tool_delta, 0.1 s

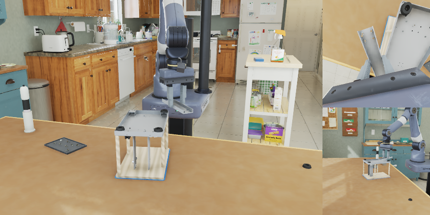R 52 273 1001, 1 100 0, -92 1 -40, 35. Base. Camera 484, 0 28 96, 100 0 0

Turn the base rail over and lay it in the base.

R492550497499499528465 B500500500
